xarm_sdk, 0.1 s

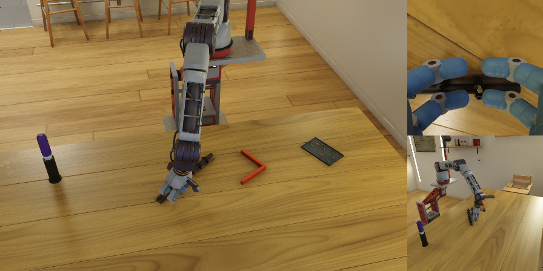R 822 -291 24, -21 -17 -96, 63 -78 0, 12, tips 18 -14 131, 18 14 131, -18 14 130, -18 -14 130. Base. Camera 1802 -410 1125, -74 17 -64, 22 98 1
arm.set_servo_cartesian([821.5, -290.5, 24.2, -179.9, 15.5, 38.8])
arm.set_gripper_position(79)
arm.move_thumb(18.4, -14.0, 130.6)
arm.move_index(18.4, 13.8, 130.7)
arm.move_middle(-18.4, 14.3, 130.4)
arm.move_ring(-18.4, -14.3, 130.4)
base.move(0.0, 0.0, 0.0)

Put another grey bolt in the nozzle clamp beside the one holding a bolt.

arm.set_servo_cartesian([817.9, -267.5, 36.3, -176.6, 17.1, 47.8])
arm.set_gripper_position(80)
arm.move_thumb(18.4, -14.0, 130.5)
arm.move_index(18.4, 13.9, 130.6)
arm.move_middle(-18.4, 14.4, 130.3)
arm.move_ring(-18.4, -14.4, 130.3)
base.move(-0.1, -0.3, 0.0)
